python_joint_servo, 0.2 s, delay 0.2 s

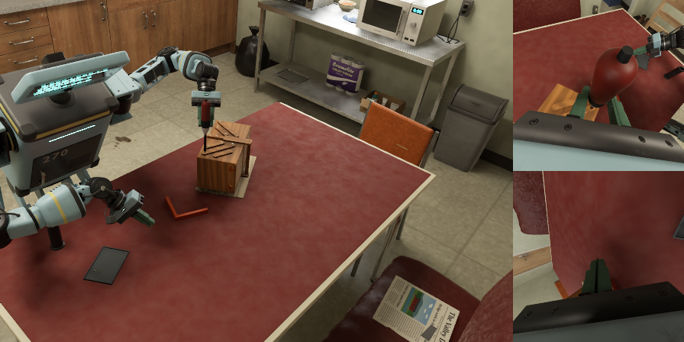R joints 103 25 -83 112 44 -60 -48, 530 45 119, 50 52 -69, -41 -55 -72, 2. L joints 97 111 -50 122 130 -58 -31, 400 410 311, 54 -50 -68, -68 -73 0, 33. Torso joints 360. Base. Camera 1482 -586 1174, -51 63 -59, 73 68 8
right.servo_j([1.803, 0.440, -1.453, 1.960, 0.763, -1.053, -0.840])
right.gripper.move(0.002)
left.servo_j([1.693, 1.933, -0.874, 2.137, 2.268, -1.017, -0.549])
left.gripper.move(0.033)
torso.move(0.360)
base.move(0.000, 0.000, 0.000)

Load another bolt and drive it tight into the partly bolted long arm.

right.servo_j([1.861, 0.308, -1.599, 1.940, 0.376, -0.917, -1.085])
right.gripper.move(0.000)
left.servo_j([1.690, 1.936, -0.885, 2.142, 2.263, -1.008, -0.554])
left.gripper.move(0.023)
